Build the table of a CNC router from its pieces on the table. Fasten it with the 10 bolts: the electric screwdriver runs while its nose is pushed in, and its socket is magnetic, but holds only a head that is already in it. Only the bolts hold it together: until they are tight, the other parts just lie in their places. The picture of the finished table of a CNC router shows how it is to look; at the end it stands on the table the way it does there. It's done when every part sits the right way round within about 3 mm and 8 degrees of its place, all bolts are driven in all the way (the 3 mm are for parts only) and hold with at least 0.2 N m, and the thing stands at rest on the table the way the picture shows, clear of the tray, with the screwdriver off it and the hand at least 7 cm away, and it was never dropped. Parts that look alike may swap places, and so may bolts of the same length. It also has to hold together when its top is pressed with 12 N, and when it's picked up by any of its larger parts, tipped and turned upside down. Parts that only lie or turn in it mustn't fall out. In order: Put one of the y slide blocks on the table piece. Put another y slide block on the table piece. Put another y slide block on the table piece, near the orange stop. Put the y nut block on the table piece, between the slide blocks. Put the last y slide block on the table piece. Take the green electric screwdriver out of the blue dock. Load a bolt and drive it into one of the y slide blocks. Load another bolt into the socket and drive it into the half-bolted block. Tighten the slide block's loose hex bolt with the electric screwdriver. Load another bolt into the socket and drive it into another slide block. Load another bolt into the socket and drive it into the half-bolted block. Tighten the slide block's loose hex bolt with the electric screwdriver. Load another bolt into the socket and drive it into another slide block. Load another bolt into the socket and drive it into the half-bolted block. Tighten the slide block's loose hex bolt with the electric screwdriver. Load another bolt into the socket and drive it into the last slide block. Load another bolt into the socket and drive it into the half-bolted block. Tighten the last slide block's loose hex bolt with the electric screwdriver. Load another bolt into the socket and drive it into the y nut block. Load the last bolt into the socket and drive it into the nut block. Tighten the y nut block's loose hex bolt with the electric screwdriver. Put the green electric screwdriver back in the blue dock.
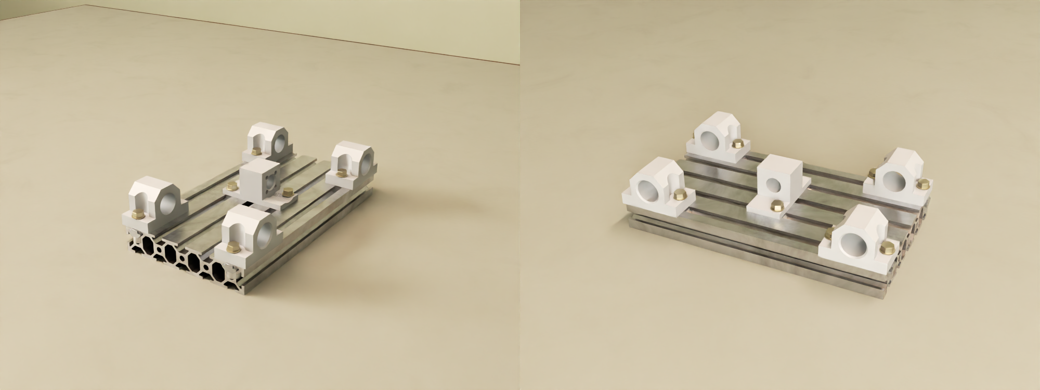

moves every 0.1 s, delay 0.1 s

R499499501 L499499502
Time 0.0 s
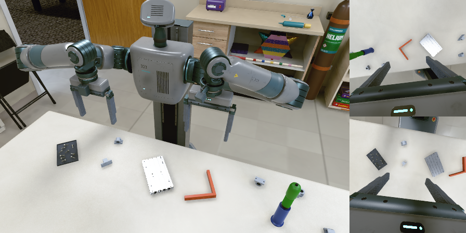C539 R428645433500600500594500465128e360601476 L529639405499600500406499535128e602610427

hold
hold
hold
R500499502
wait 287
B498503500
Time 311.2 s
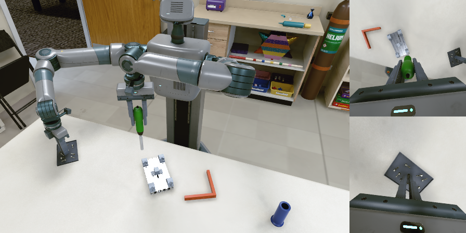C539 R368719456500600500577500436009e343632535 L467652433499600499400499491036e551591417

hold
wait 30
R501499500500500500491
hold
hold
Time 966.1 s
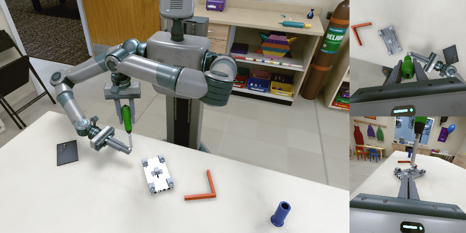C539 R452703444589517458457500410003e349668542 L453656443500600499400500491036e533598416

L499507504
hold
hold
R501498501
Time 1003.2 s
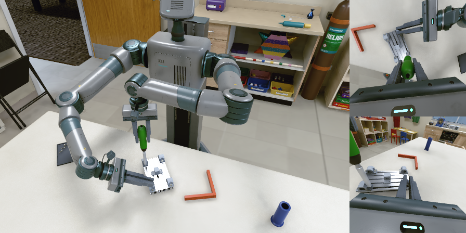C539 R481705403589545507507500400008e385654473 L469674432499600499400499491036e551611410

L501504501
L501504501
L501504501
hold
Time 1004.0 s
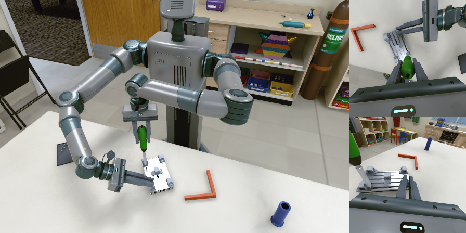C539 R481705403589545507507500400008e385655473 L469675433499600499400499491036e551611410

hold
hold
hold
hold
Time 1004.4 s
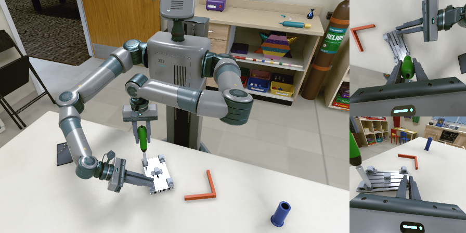C539 R481705403589545507507500400008e385655473 L469675433499600499400499491036e551611410

hold
hold
hold
hold
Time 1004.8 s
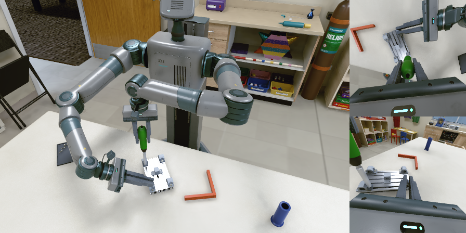C539 R481705403589545507507500400008e385655473 L469675433499600499400499491036e551612410

hold
hold
hold
hold
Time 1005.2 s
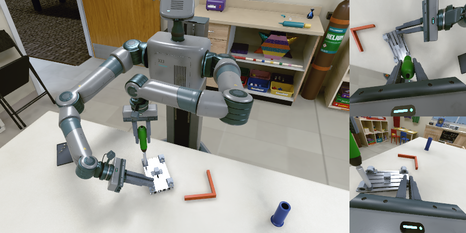C539 R481705403589545507507500400008e385655473 L469675433499600499400499491036e551612410

hold
L500499501
L500498501
hold
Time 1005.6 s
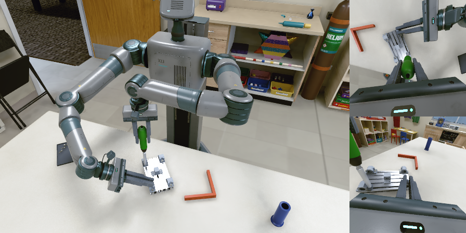C539 R481705403589545507507500400008e385655473 L469675433499600499400499491036e551611410

hold
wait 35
L501499501
L501498501
L501497501
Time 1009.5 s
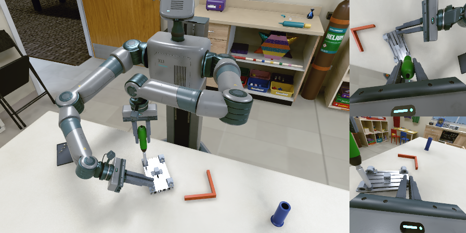C539 R481705403589545507507500400008e385655473 L469675433499600499400499491036e551611410

L501496501
hold
L501498501
hold
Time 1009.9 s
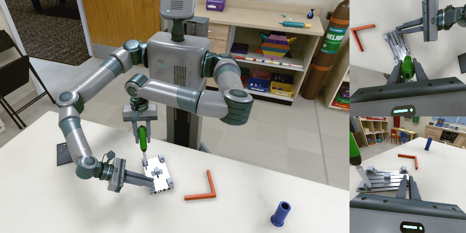C539 R481705403589545507507500400008e385655473 L469675432499600499400499491036e551611410

hold
hold
hold
hold
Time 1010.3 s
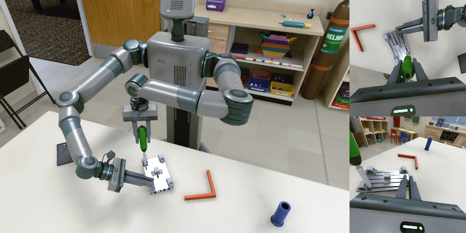C539 R481705403589545507507500400008e385654473 L469675433499600499400499491036e552611410

hold
hold
hold
hold
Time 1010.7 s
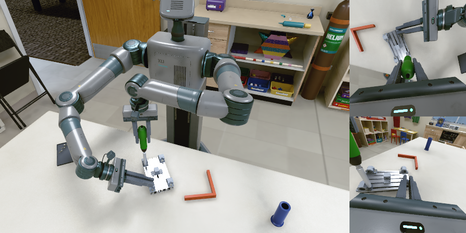C539 R481705403589545507507500400008e385654473 L469675432499600499400499491036e552611410

hold
hold
hold
hold
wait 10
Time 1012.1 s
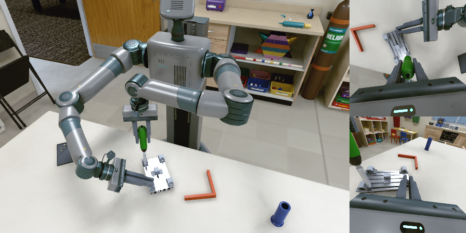C539 R481705403589545507507500400008e385654473 L469675432499600499400499491036e552611410

hold
hold
hold
hold
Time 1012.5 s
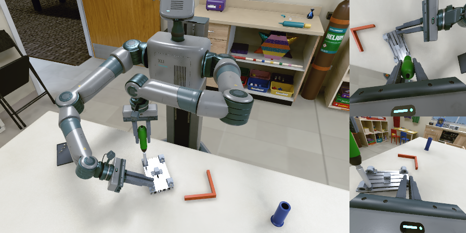C539 R481705403589545507507500400008e385654473 L469675432499600499400499491036e552611410

hold
hold
hold
hold
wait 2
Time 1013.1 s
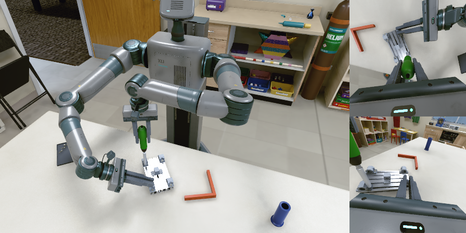C539 R481705403589545507507500400008e385654473 L469675432499600499400499491036e552611410

hold
hold
hold
hold
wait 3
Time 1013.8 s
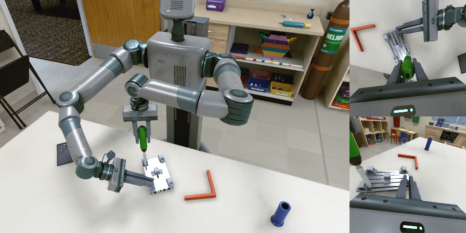C539 R481705403589545507507500400008e385654473 L469675433499600499400499491036e552611410

hold
hold
hold
hold
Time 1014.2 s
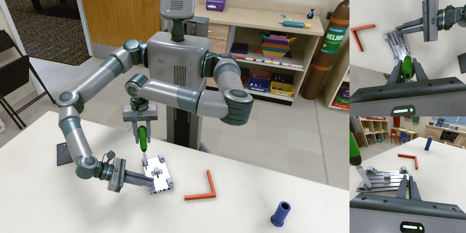C539 R481705403589545507507500400008e385654473 L469675433499600499400499491036e552611410

hold
hold
hold
hold
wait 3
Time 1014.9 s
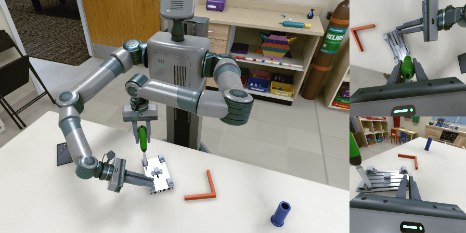C539 R481705403589545507507500400008e385654473 L469675433499600499400499491036e552611410

hold
hold
hold
hold
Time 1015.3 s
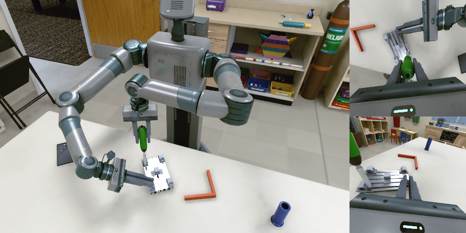C539 R481705403589545507507500400008e385654473 L469675433499600499400499491036e552611410

hold
hold
L500496501
L500494501
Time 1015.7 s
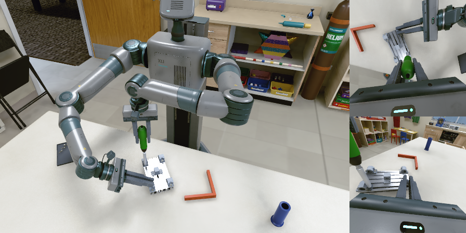C539 R481705403589545507507500400008e385655473 L469675432499600499400499491036e552611410

L500489501
L500483501
L500477501
L500471500
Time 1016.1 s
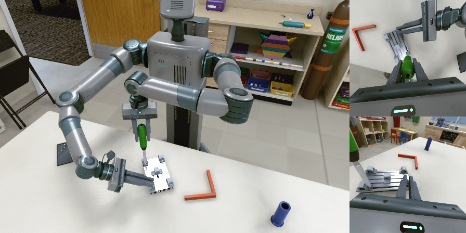C539 R481705403589545507507500400008e385654473 L469670433499600499400499491036e551609410

L501472500
L501477501
R500499501 L501485501
R500491501
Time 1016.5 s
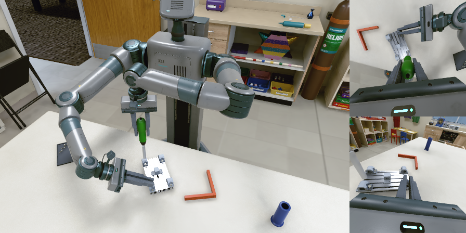C539 R481705403589546507507500400008e385654473 L469663433499600499400499491036e551605411

R500480502501500502500
R498467502502501502500
R493470506506503504500
R486479511511506506500
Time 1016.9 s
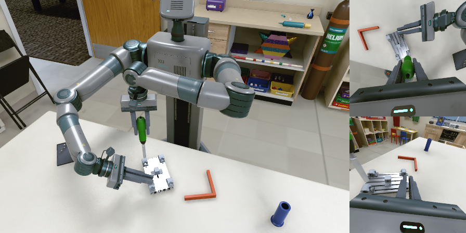C539 R479697403587548507506504400008e383649473 L469663433499600499400499491036e551605411

R476491517517511508500 L500498501
R467498521522515511500 L500498501
R462503526526517513500e475465518
R459505528527519514500 Le499500500
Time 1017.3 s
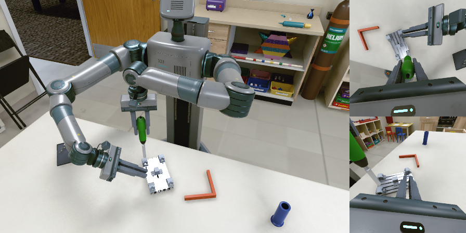C539 R469697410582557506488527405008e376639478 L469663433499600499400499491036e551605411

R457506528528521514500
R457505527527522514500
R457506527526523514500
R457506526526524514500
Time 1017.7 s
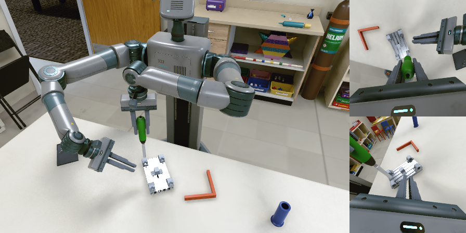C539 R457699417575566505464547420008e368626485 L469663433499600499400499491036e551604411

R456506526525525515500
R457506527524525515500
R457505527523526514500
R457505527522527514500e490472520
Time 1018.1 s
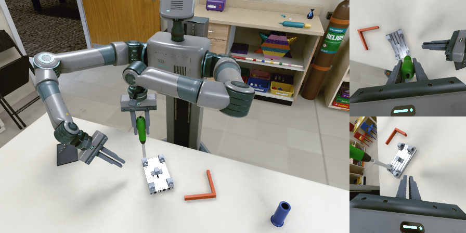C539 R442701426564577504434558453008e364615492 L469663433499600499400499491036e551604411

R457505526522528514500e489479521
R458505525521529514500e487489523
R458505525520529514500e484498526
R457505527519530514500e483501528
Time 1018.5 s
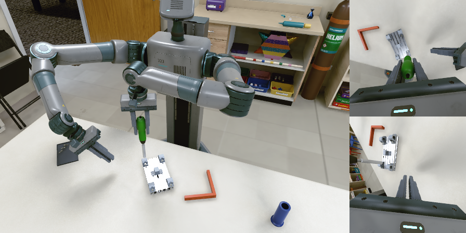C539 R428703434553584504416553490008e359609500 L469663433499600499400499491036e551604411

R456503527517531514500e483501529
R456503527516532514500e484501529
R456503526515532514500e485502529
R456504526514532514500e486506529
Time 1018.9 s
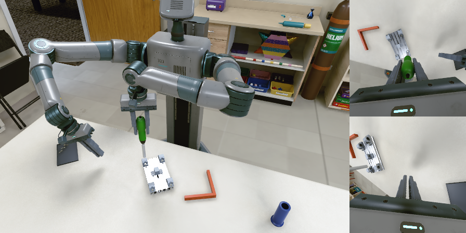C539 R413704442541591503412539529008e353609511 L469663433499600499400499491036e551604411

R456504526513533514500e486507529
R456504526512534514500e486508530
R456503527511534513500
R457503528510535513500e489506530
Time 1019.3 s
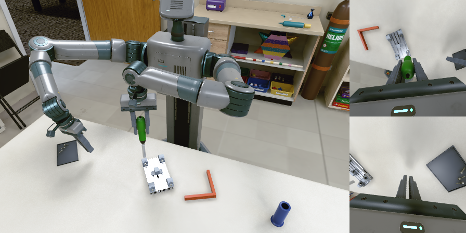C539 R401706449530595502423523559008e349611522 L469663433499600499400499491036e551604411

R457502527509535513500
R457502527508535513500e491508529
R457502526506535513500e491511530
R458504527505535513500
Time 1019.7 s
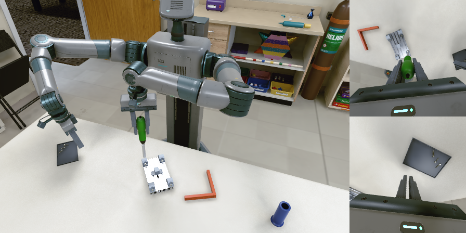C539 R386707458517598502449508586008e345613532 L469663433499600499400499491036e551604411

R459504526504535513500
R461504525503534512500
R466504522502529510500e495512524
R472506518501524509500
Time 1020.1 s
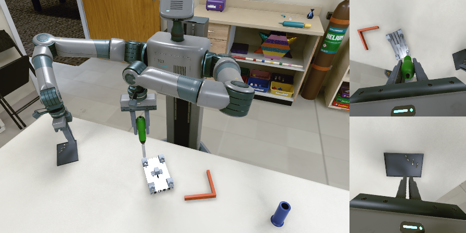C539 R372709466504600501487500599008e343616542 L469663433499600499400499491036e551605411

R480510513500516506500
R489513507500510504500
R495512504
hold
